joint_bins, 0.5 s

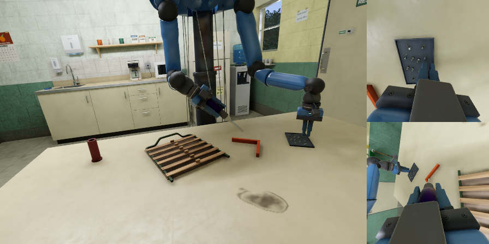R joints -6 3 96 49 -81 -19, 495 -2 195, 17 77 -62, 50 -61 -62, 40. L joints 28 12 72 -2 -85 120, 449 419 38, -2 2 -100, 54 84 0, 8. Torso joints 774. Base. Camera 1224 -130 412, -94 -4 -33, -2 100 -8

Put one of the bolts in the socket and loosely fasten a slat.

128 128 128 128 128 128 81 125 131 116 128 137 139 24 128 128 128 128
